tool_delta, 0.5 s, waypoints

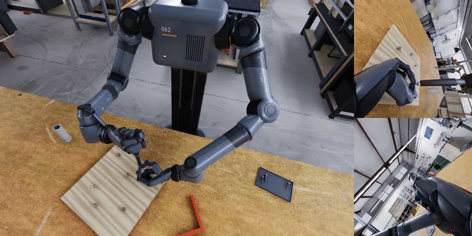R -84 439 323, 93 -22 30, 28 -11 -95, 0, tips 69 94 79, 24 45 85, 6 41 80, -13 35 74. L -137 669 307, -81 -7 58, 54 -49 69, 0, tips 17 -39 107, 24 -52 109, 6 -44 70, -13 -41 62. Base. Camera 1542, 1 76 65, 100 -2 0

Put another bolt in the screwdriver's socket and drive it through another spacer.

R501500500500499500500t497502501i500500495m500501495r500502495 L503502500500500501500t502498499i500505497m500500500r500500499 B500500500
